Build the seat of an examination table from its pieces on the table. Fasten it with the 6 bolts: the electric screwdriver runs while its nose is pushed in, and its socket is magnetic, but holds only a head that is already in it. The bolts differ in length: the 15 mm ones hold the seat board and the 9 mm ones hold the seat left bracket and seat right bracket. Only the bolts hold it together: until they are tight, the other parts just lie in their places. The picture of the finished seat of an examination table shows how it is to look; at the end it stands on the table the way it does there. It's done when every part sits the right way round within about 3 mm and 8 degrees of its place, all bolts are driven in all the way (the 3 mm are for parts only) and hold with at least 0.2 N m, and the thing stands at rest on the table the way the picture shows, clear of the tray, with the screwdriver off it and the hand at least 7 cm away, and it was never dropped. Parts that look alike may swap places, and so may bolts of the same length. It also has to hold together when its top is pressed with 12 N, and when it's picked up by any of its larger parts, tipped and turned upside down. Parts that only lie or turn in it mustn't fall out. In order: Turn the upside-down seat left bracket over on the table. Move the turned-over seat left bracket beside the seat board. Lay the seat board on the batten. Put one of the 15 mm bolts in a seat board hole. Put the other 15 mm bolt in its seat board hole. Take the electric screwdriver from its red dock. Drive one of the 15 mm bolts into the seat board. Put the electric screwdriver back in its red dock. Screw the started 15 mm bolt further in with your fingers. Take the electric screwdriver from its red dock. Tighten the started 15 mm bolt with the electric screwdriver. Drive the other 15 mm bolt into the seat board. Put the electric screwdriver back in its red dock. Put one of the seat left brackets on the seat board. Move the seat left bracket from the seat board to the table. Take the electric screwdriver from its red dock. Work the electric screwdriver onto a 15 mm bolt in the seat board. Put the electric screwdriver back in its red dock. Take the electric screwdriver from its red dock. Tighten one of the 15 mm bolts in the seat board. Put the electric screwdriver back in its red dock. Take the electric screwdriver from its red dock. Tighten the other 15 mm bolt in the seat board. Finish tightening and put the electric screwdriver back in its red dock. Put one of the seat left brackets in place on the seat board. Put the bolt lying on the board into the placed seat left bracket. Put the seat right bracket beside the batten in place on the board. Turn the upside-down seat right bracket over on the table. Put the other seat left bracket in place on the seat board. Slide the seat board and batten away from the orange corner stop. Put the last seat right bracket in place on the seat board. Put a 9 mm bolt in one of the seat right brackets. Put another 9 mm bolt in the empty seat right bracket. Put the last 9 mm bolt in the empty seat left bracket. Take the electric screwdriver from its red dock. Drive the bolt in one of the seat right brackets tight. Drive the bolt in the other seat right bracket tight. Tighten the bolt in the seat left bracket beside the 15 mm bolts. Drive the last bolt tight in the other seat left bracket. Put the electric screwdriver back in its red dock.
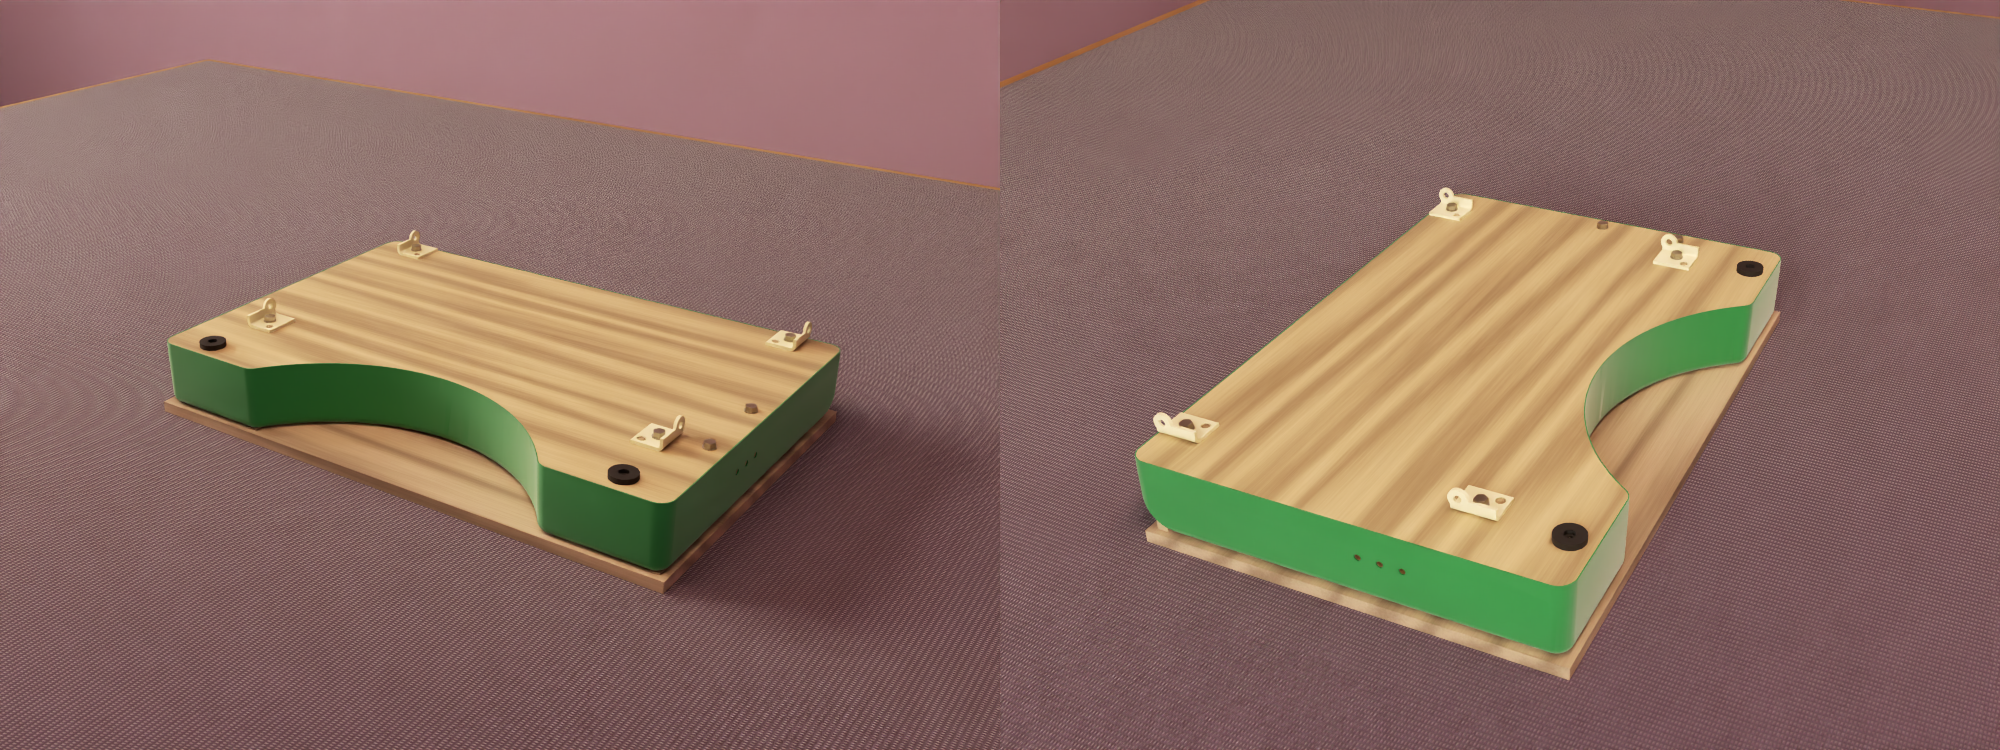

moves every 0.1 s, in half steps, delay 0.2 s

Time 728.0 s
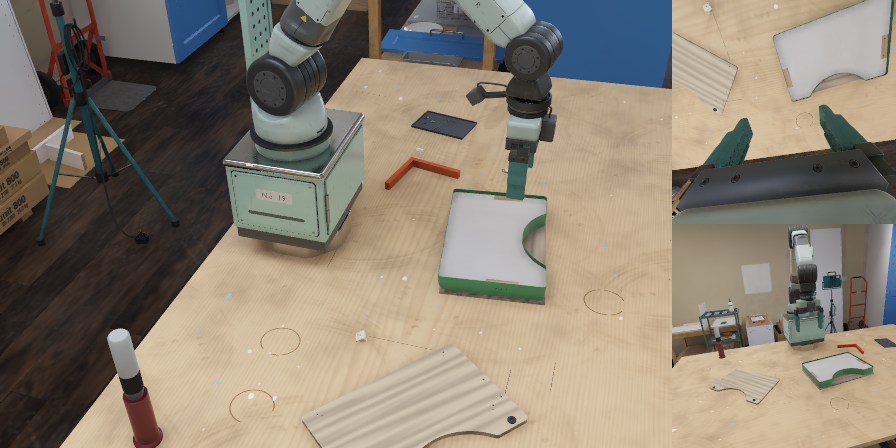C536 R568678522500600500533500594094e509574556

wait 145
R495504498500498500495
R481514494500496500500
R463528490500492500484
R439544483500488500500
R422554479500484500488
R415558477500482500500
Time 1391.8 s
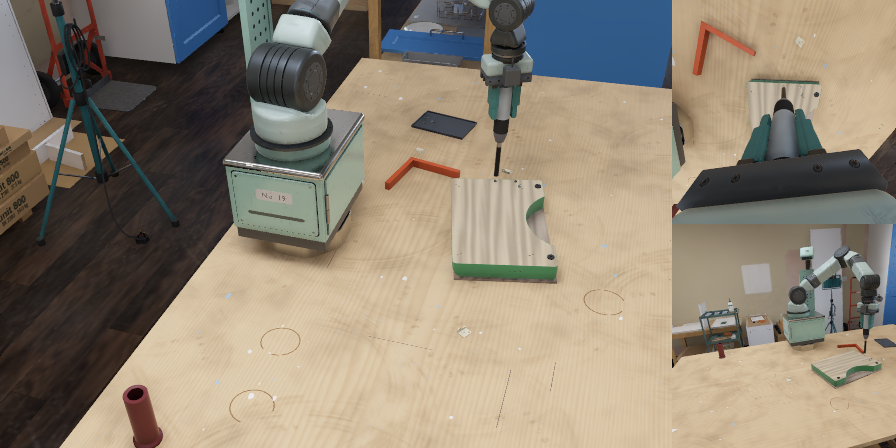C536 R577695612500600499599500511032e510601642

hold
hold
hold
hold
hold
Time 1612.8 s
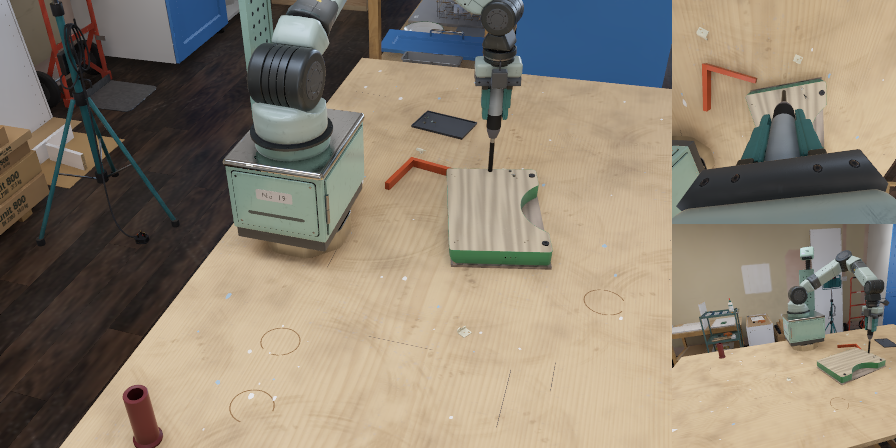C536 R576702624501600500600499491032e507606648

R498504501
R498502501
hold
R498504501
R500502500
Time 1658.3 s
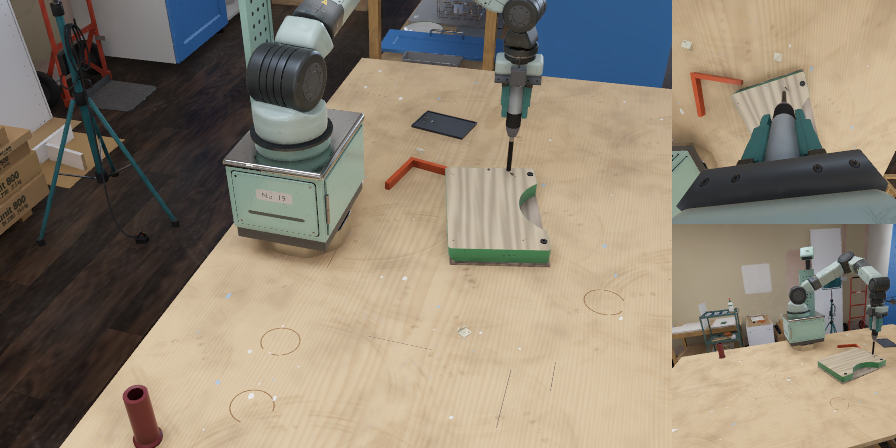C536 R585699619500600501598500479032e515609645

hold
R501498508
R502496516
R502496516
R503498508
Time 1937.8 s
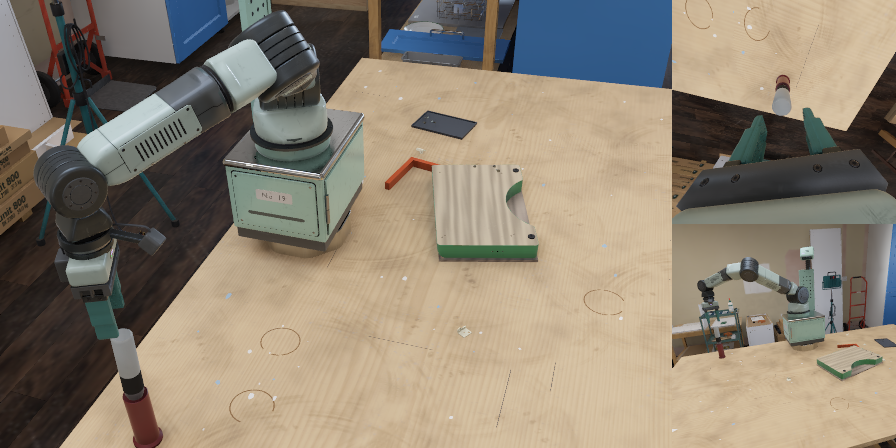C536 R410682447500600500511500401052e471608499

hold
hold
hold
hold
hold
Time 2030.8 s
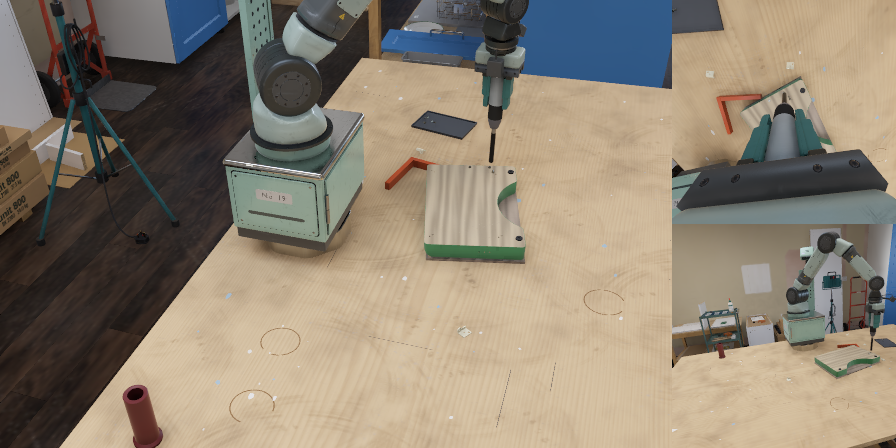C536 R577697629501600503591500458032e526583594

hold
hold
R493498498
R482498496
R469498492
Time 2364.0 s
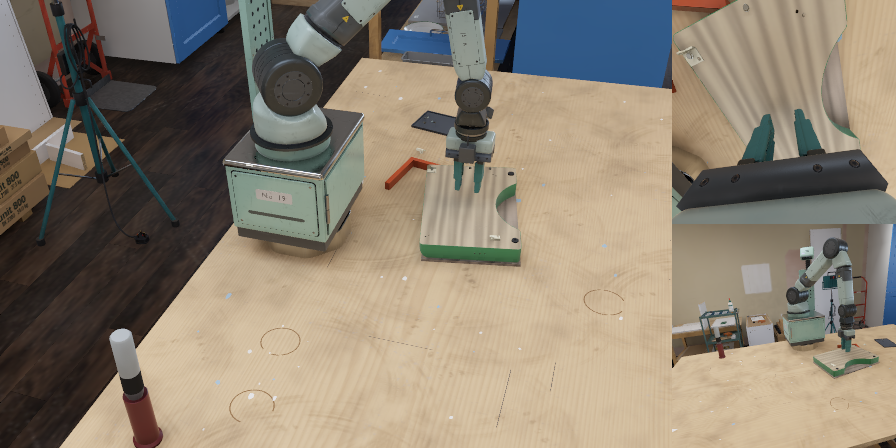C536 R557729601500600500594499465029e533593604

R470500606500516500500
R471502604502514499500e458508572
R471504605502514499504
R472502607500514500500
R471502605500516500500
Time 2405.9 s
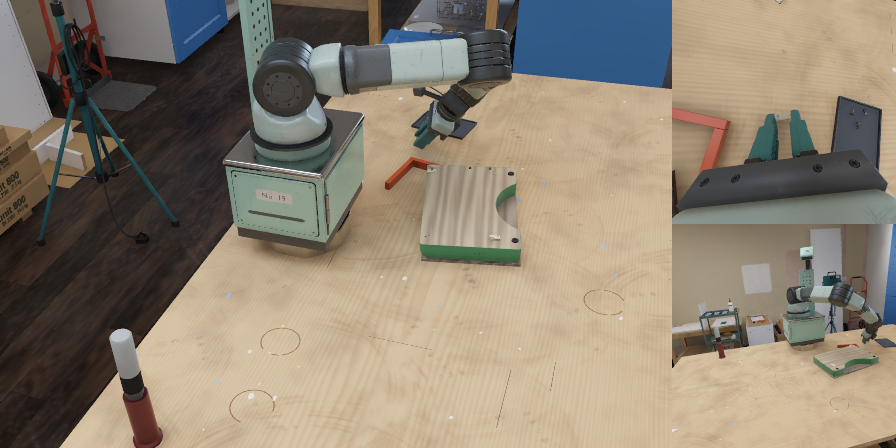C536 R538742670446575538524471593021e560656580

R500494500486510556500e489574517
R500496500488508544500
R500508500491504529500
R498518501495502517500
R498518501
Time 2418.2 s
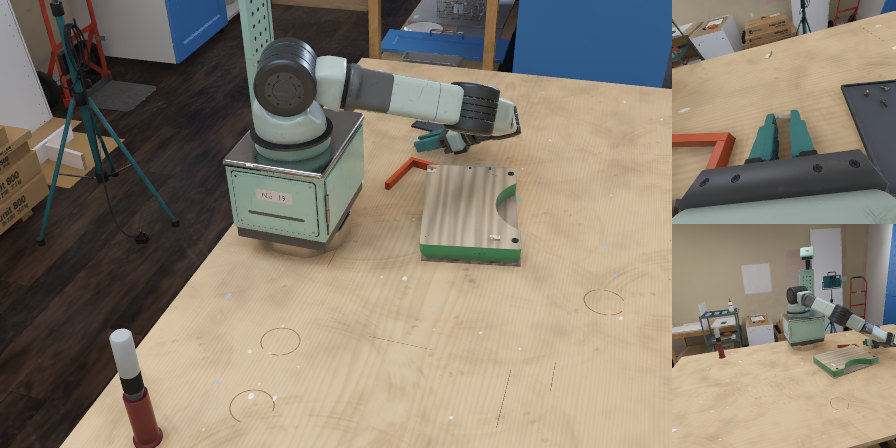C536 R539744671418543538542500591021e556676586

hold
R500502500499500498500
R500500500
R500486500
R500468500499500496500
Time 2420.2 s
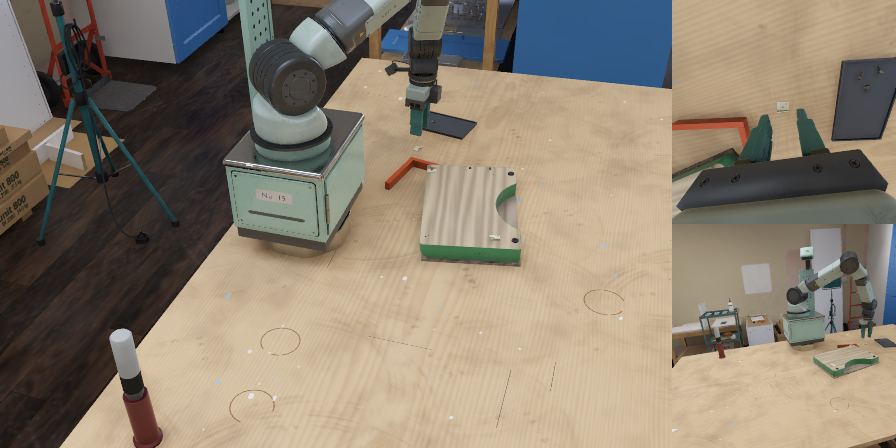C536 R539734671499600500542500591031e536609623

hold
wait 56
R499500498500508500500
R497500497500516500500
R497500497502518499500
R497500499502518499500
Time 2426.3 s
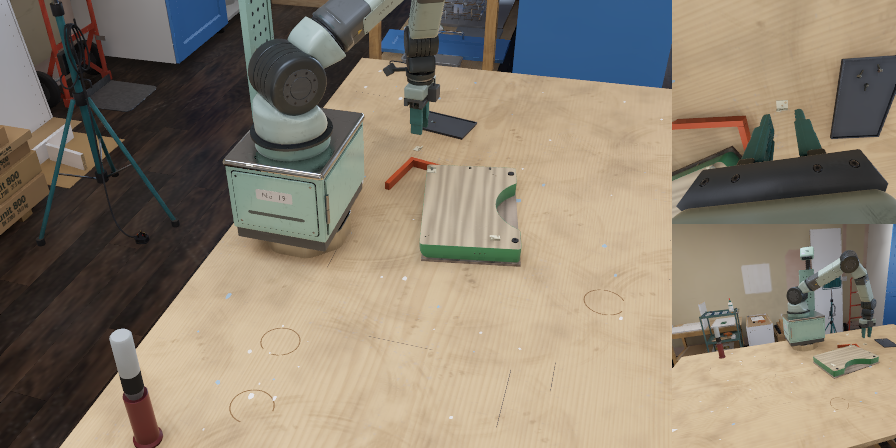C536 R539734670500600500545500589031e535608624

R499500498500512500500
hold
hold
hold
hold
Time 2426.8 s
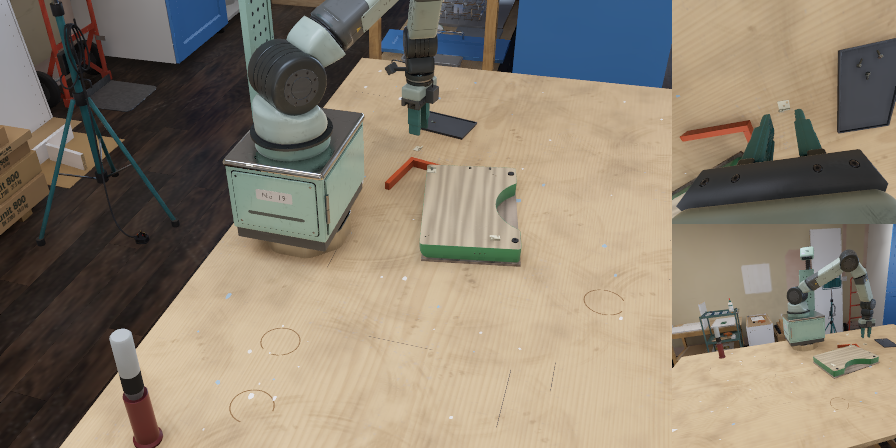C536 R538734670500600500554500584031e534608624

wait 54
R498500501500502500500
hold
R500498500
hold
R500500500
hold
hold
hold
hold
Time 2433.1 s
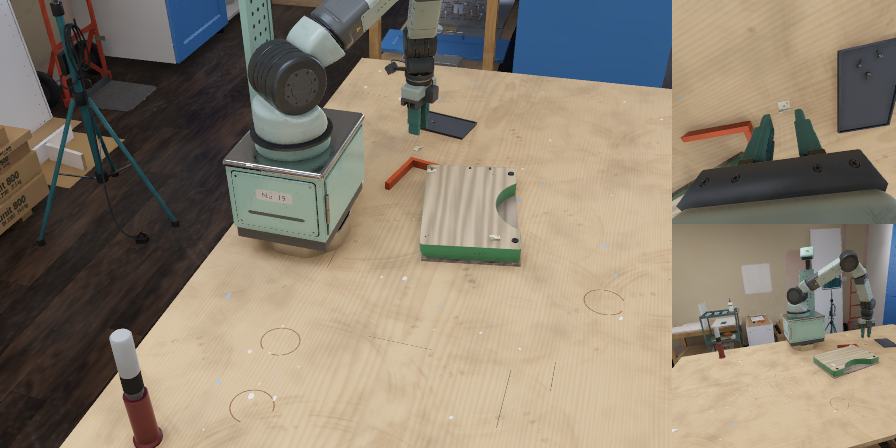C536 R538734670500600500555500584031e534607624

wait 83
R489498504500492500500
R472498510500480500500
R445496519500462500500
R422494525500446500500
R403494532500436500500e473498533
R397494534500434500500
R397494534500434500500
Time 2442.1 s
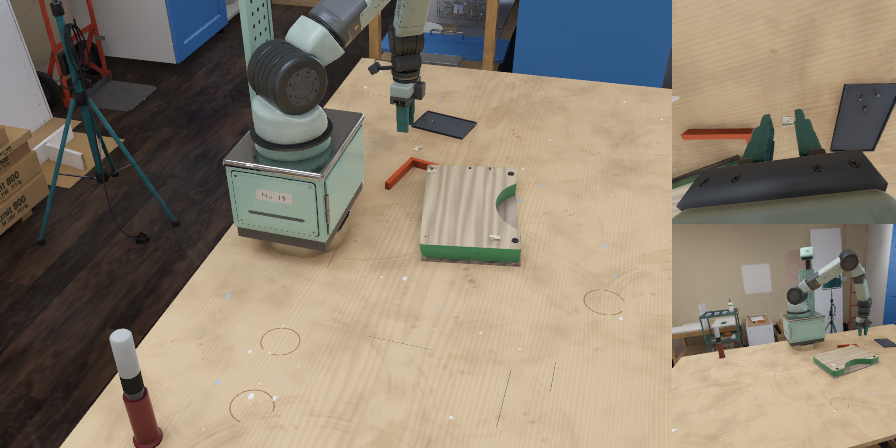C536 R526733674500600500527500596031e529606630

R398492536500432500500
R400492535498432501500
R400494535498432501500
R408496533500436500500e474518535
R414498528501444502500
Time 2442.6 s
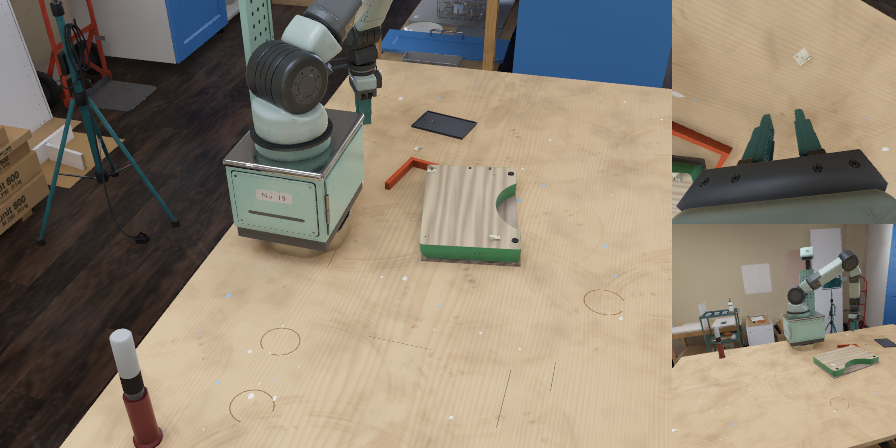C536 R499731684500600500467500595031e520607640

R441508519501460502500
R466520512500478500500
R489522504500492500500
R498512501
hold
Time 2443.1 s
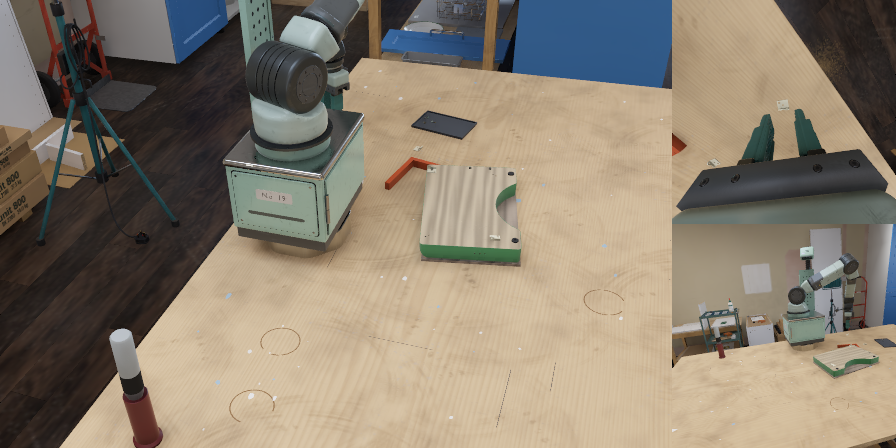C536 R484733689500600500435500576031e515612647

R501500502500500500500
hold
hold
hold
hold
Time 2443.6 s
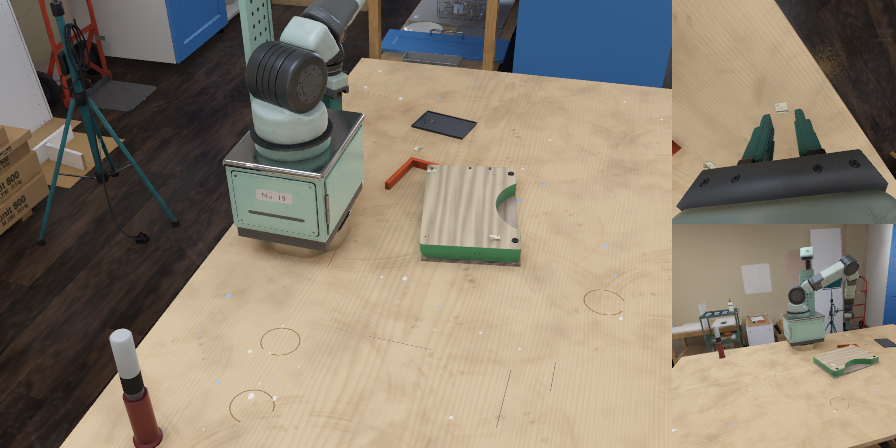C536 R484734689500600500435500576031e515613647

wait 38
R500504500
R504516499500502500500
R506530498500504500500
R505542496500506500500
R505546496
R503538497
R502526499500502500500
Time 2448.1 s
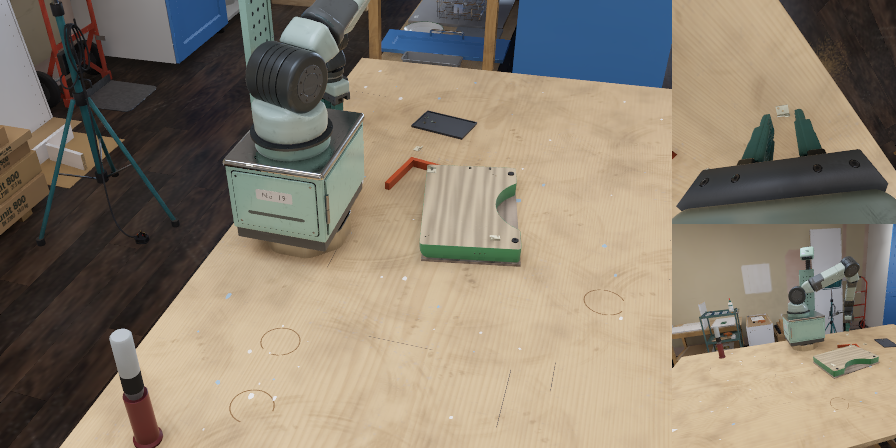C536 R484741689500600500437500578031e515618650

R503518501
R501514502
R500508500
R499506498
R499504498
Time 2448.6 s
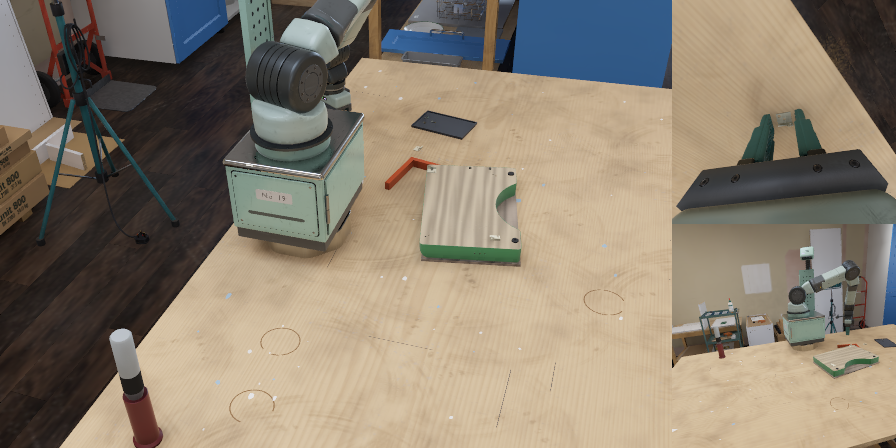C536 R485747689500600500438500579031e514621652

R499504498
R500504500
R500504500
R500504500500500500469
hold
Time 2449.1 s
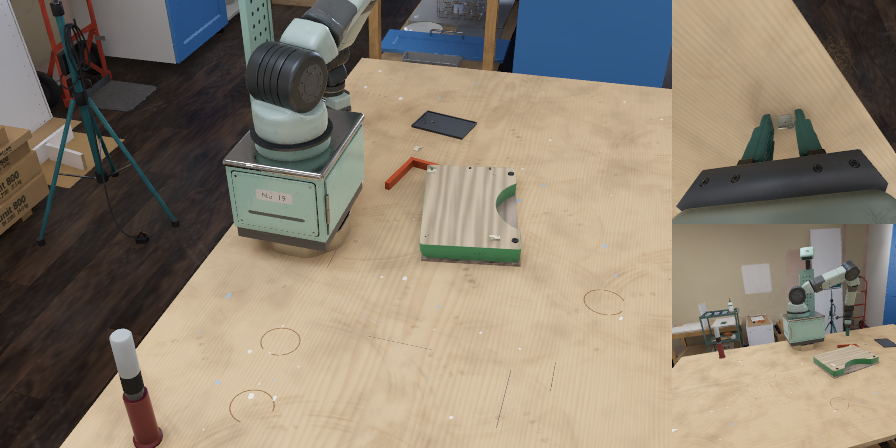C536 R485748688500600500438500579031e514621652

hold
hold
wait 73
R501494497
R503474497
R516452490500496500500
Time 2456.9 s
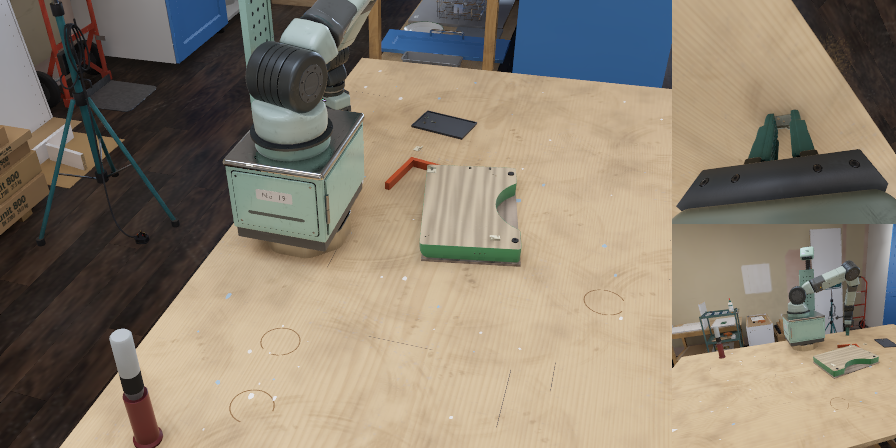C536 R485748688500600500438500579020e514621652

R541438473500490500500e537450449
R567442455500484500500
R582460444500482500500
R590476437500480500500
R593482433500478500500e557478421
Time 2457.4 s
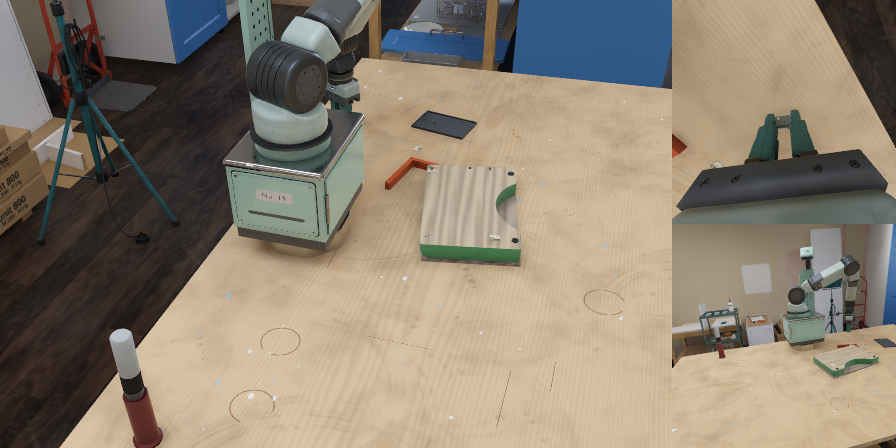C536 R495735682500600500432500573020e523610639

R591482432498478501500
R588482431498478501500
R584484430500478500500
R589484426499478498500
R591484428499478498500e537488406
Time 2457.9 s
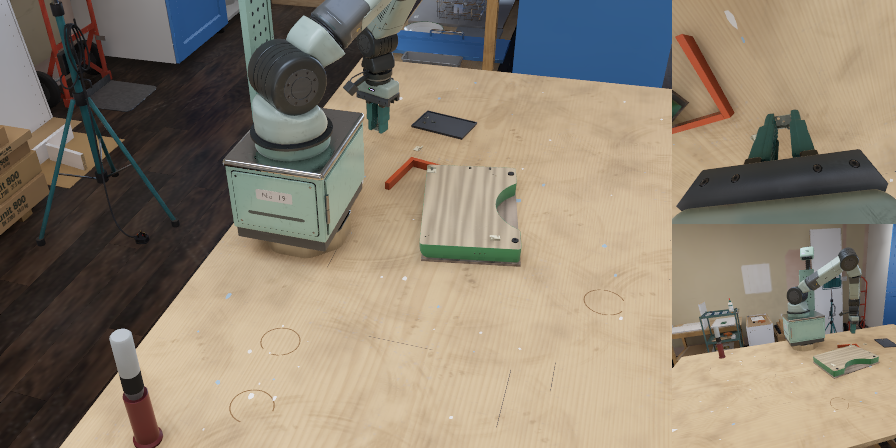C536 R517730664499600500419499559020e535604618

R592486430500480500500
R594486431500480500500
R593486433500478500500
R593484433498478501500
R595484433500478500500e518510407
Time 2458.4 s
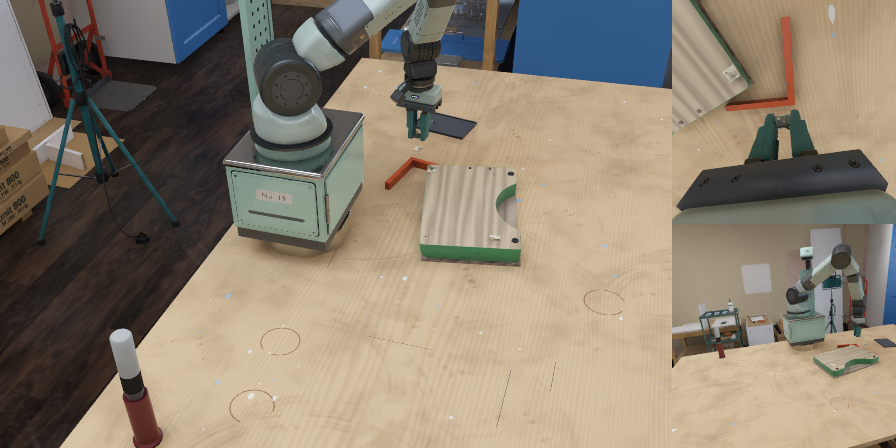C536 R541726646500600501410499543020e543602594

R592484431499478498500
R592482430499478498500
R589482435500478500500
R583488441500480500500e508524433
R566500453500484500500
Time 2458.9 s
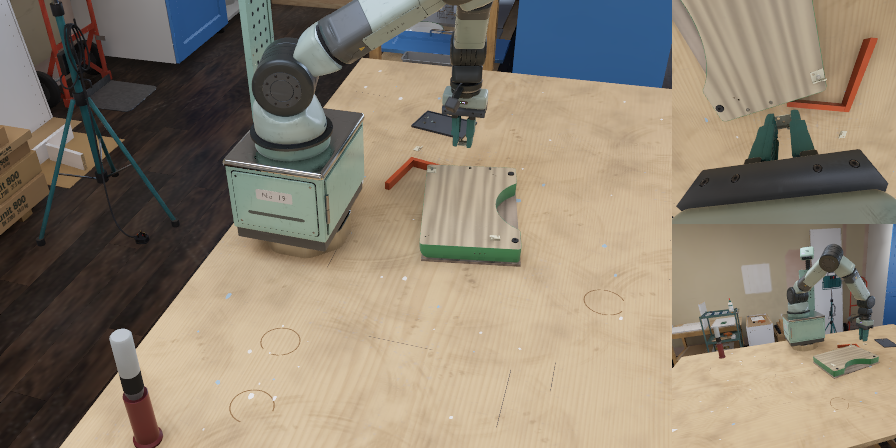C536 R565722628500600500403500524020e546605572

R539514473
R518520490499496498500
hold
hold
hold
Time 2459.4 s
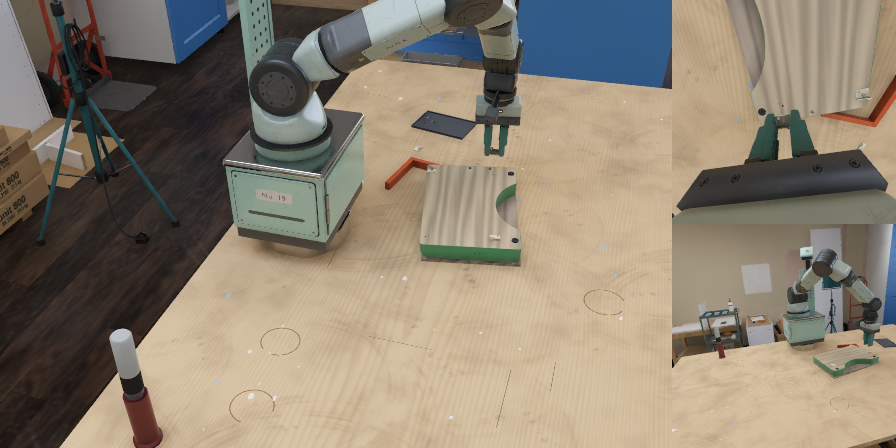C536 R577724620500600500401500515020e548610566

hold
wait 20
R500508500
R500526500
R500542500
R499546498
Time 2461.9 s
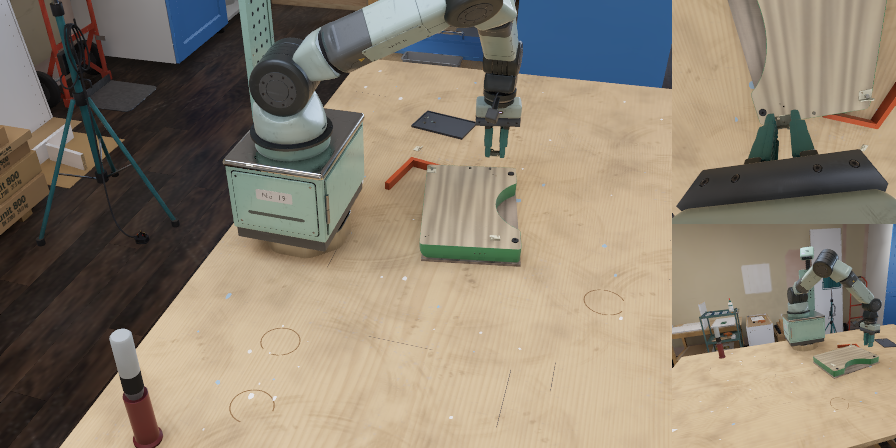C536 R577725620500600500401500515020e549612567

R500542500
R502536499500500500500
R501526502
R500514500
R500504500
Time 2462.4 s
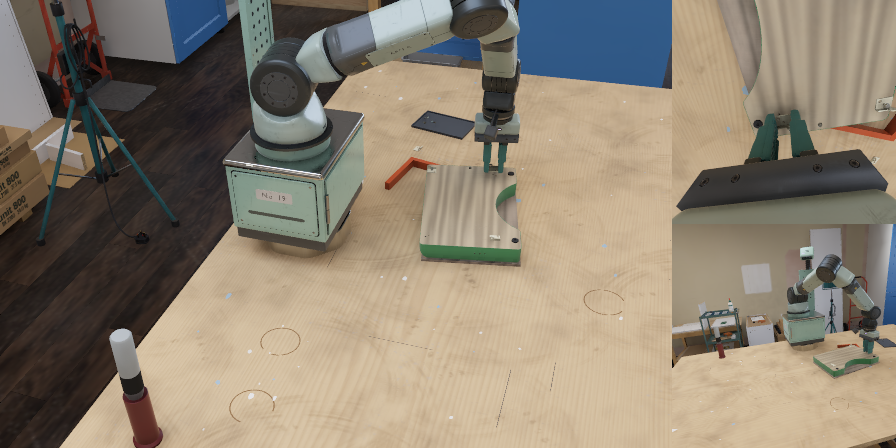C536 R577735620500600500401500515020e552618569

hold
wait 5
R501500502
R501502502
R501504502
hold
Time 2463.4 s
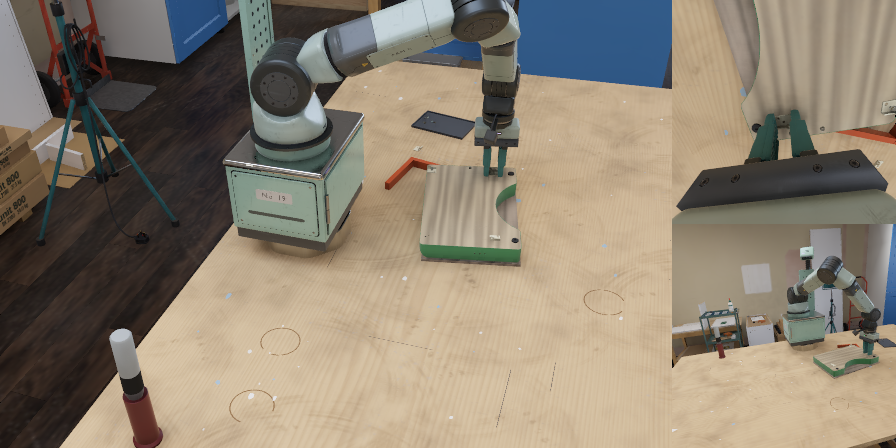C536 R577736620500600500401500515020e552618570

R501502502
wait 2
R497500499
hold
R497500497
R499500498
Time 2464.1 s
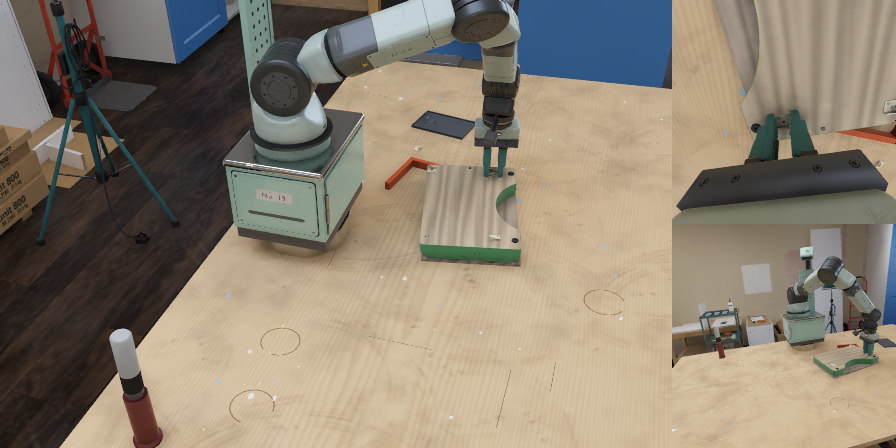C536 R577737620500600500401500515020e553618570

hold
R501502497
hold
hold
R499502498
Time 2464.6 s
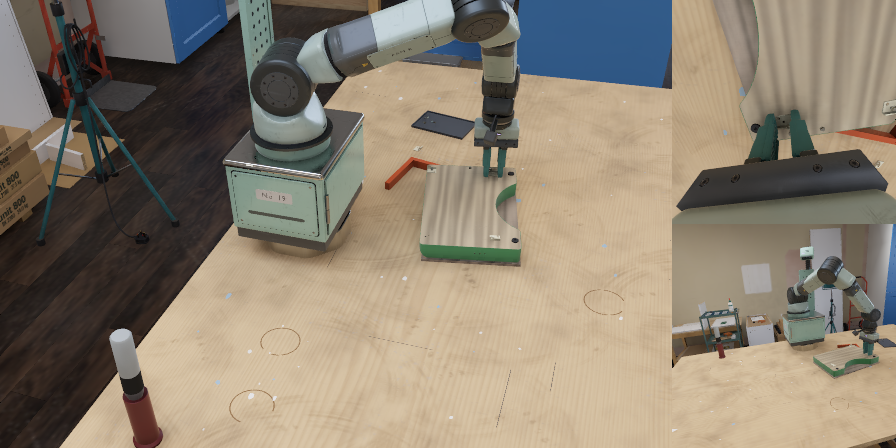C536 R577737620500600500401500515020e553619570

hold
hold
hold
hold
hold
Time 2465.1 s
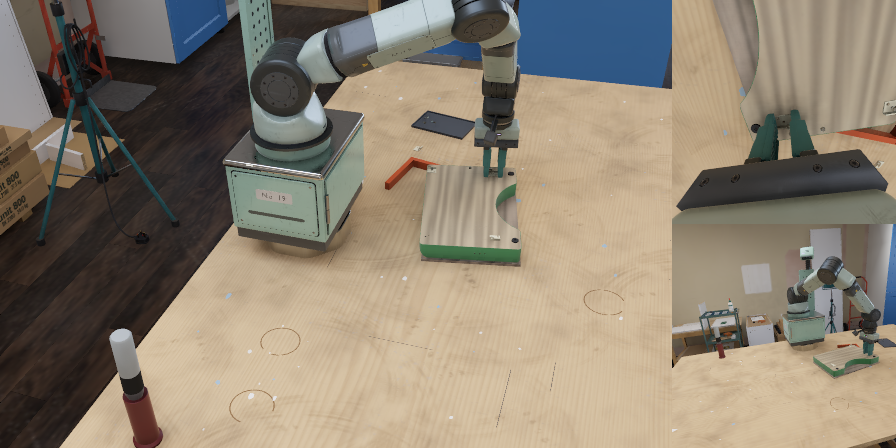C536 R577737620500600500401500515020e553619570

hold
hold
hold
hold
hold
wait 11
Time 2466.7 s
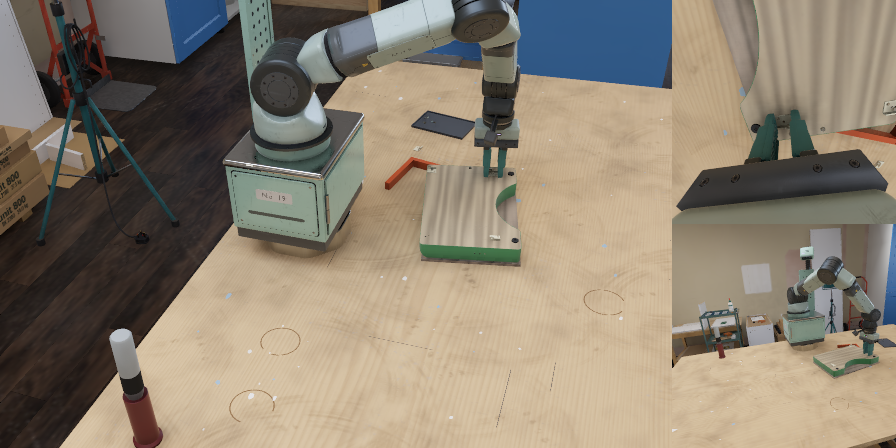C536 R577737620500600500401500515020e553619570

hold
hold
hold
hold
hold
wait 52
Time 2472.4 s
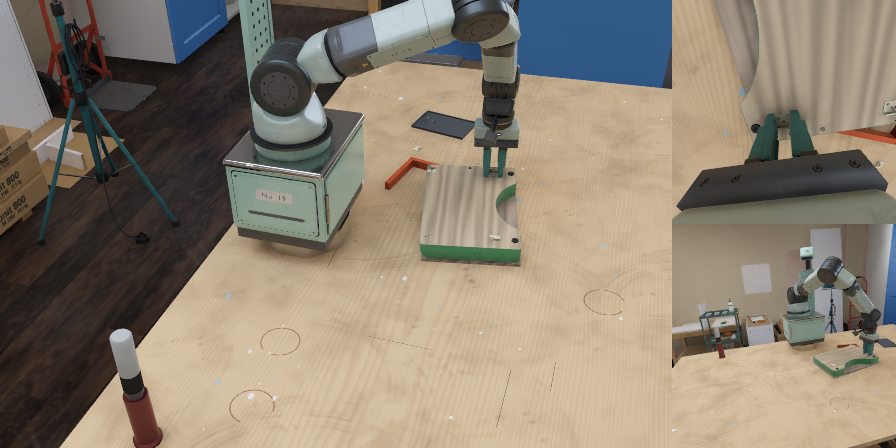C536 R577737620500600500401500515020e553619570

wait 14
R500502500500500500514
R500502500500500500506
hold
hold
hold
hold
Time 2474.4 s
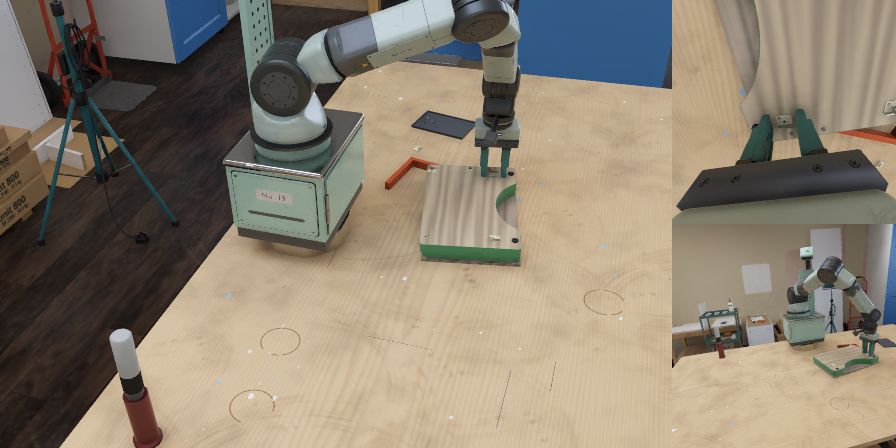C536 R577737620500600500401500515026e553619570

R500498500
R499482498
R500464494e489478481
R501452466500502500504
R501452432500506500500
R504466408500508500500
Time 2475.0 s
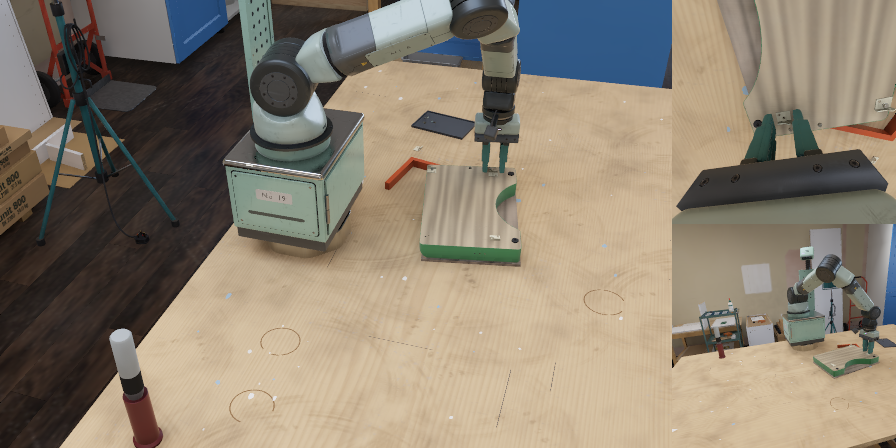C536 R577731618500600500401500515026e550614566

R504480397500510500500
R505486392501510502500e467484425
R505486392500510500500
R503488393498510501500
R501488394498510501500e459490432
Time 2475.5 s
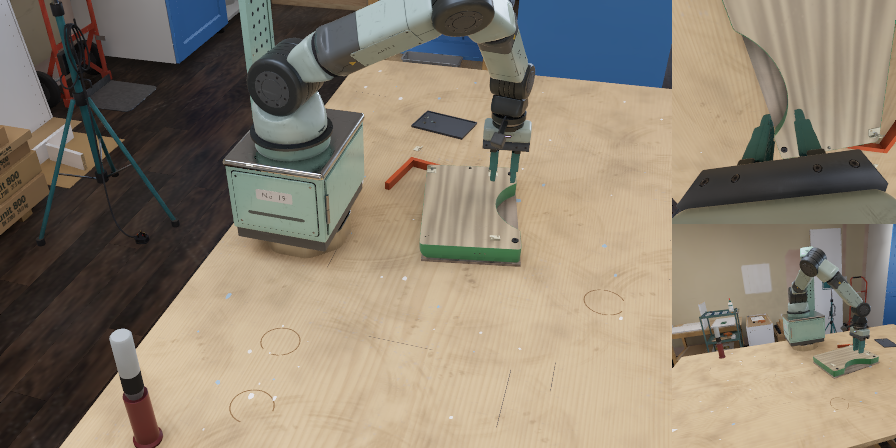C536 R578725592500600501403500523030e541607548

R500488392500510500500
R499490394500508500500
R500492404500508500500
R499496418500508500500
R500506447
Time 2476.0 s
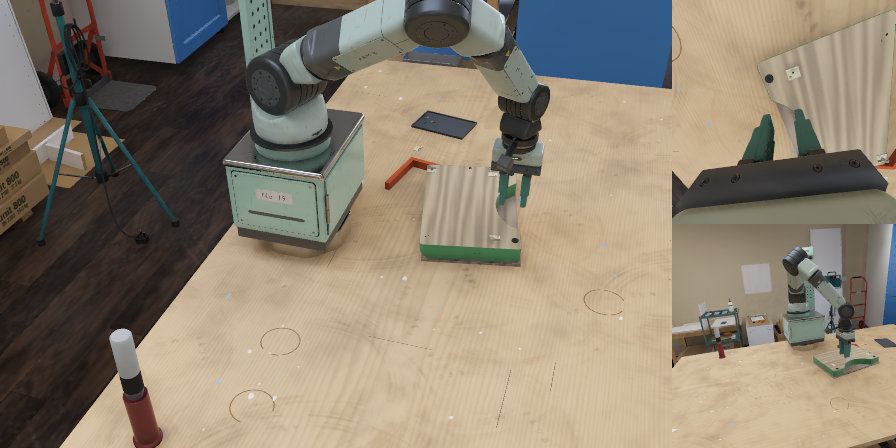C536 R578722565500600500405500531030e530605532

R501516472
R500516489
hold
hold
hold
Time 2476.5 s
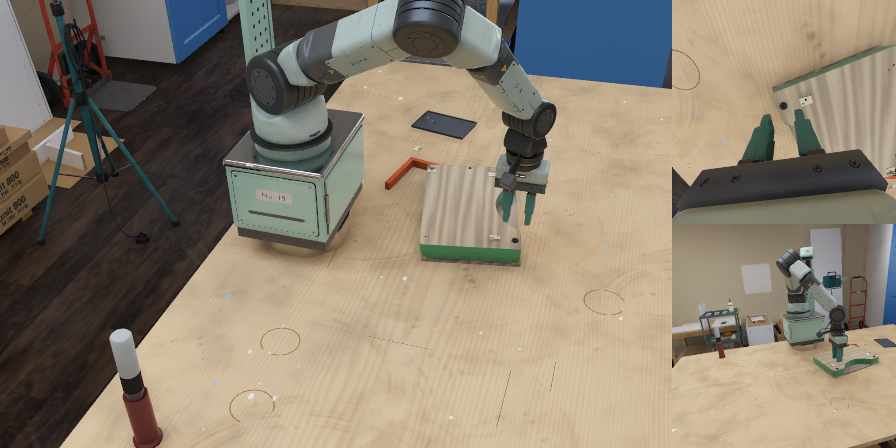C536 R578724557500600500406500533030e529607528

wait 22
R500510500
R501522502
R501534502
R500542500
R500538500
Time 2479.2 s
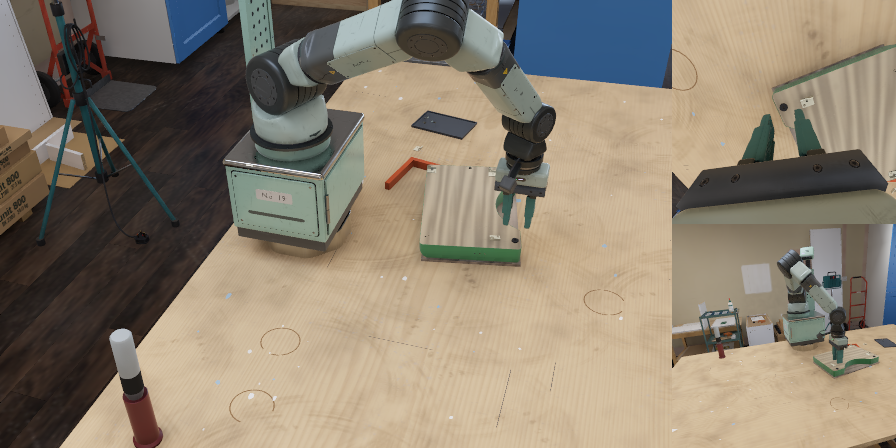C536 R578728557500600500406500533030e531609529

R502530499e512524498
R499520498
R499516498
R498512501
R500508500
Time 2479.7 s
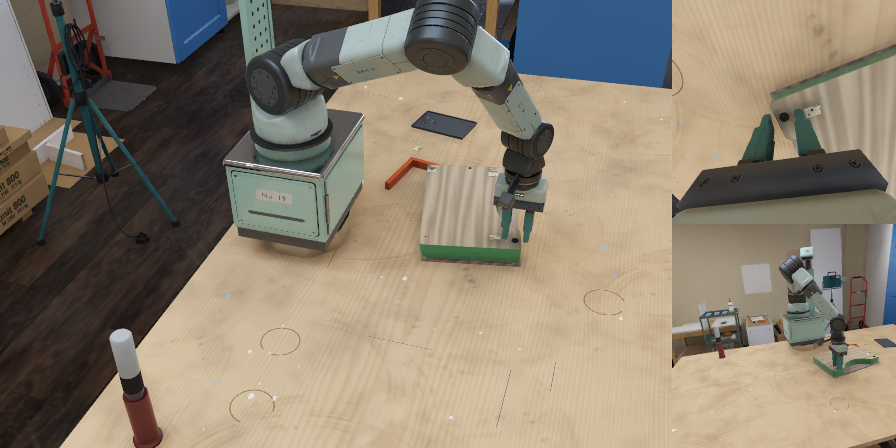C536 R578735557500600500406500533030e534614528

R500506500
R500504500
R500504500
hold
R500502500
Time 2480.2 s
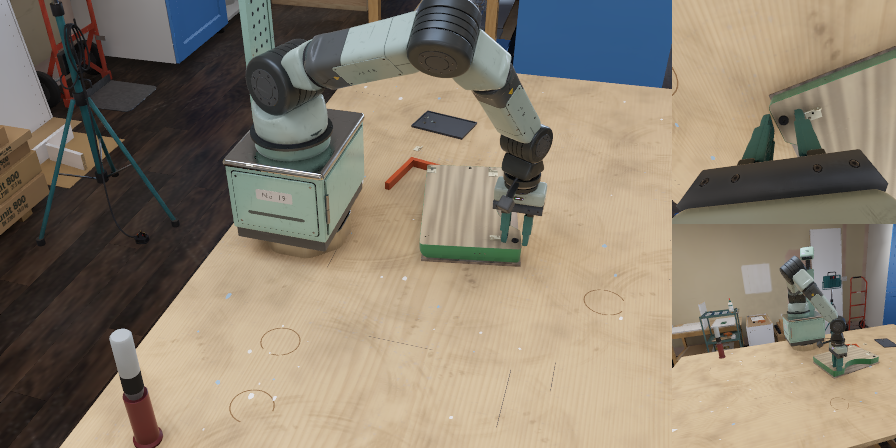C536 R578737557500600500406500533030e534615529

R500502500500502500469
hold
R500502500500500500500
hold
hold
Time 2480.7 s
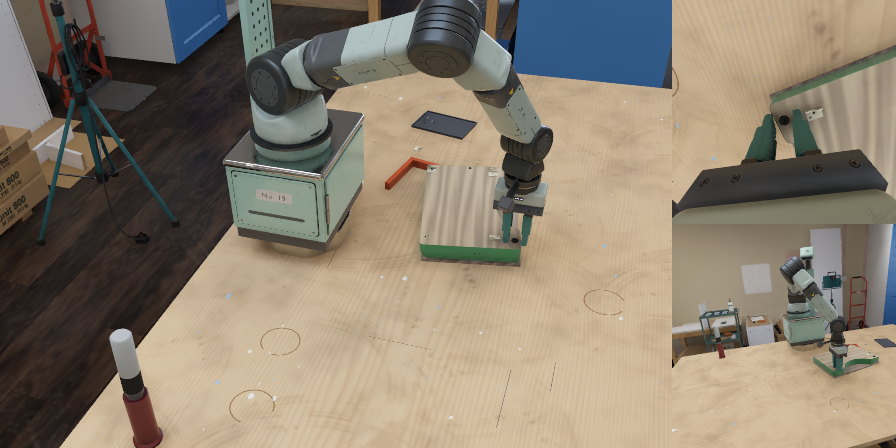C536 R578737557500600500406500534013e534615529

hold
hold
hold
hold
hold
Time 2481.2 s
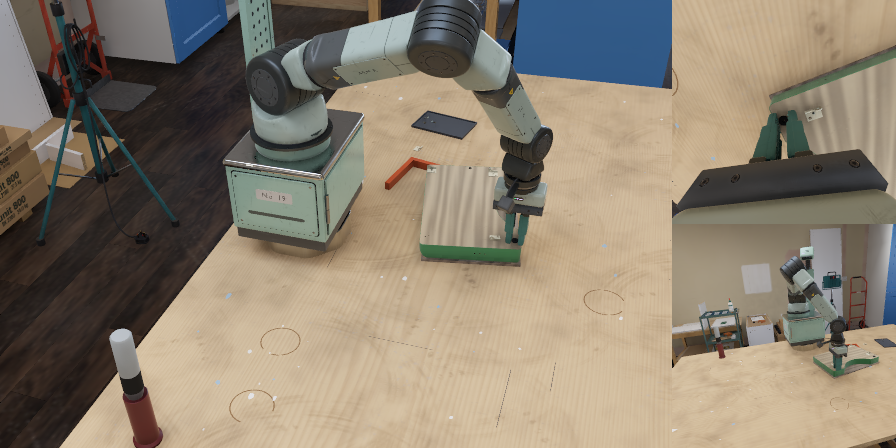C536 R578737557500600500406500533013e534615529

hold
hold
hold
hold
hold
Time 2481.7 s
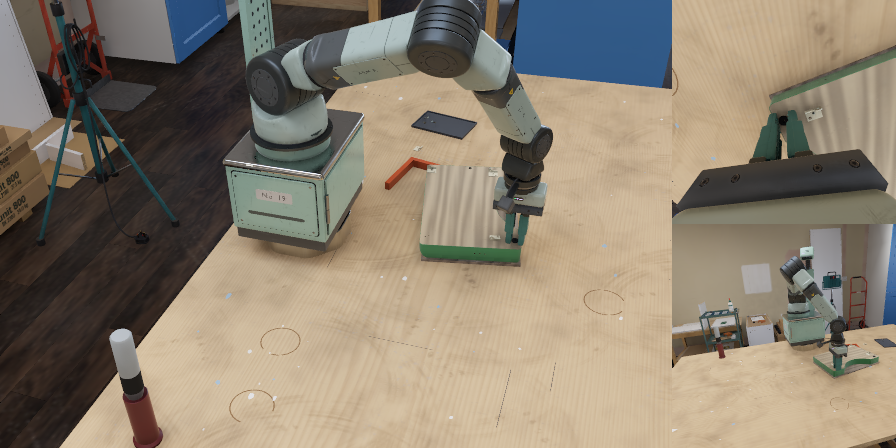C536 R578737557500600500406500533013e534615529

hold
R504502499
R508500497
R517500494
R525498491
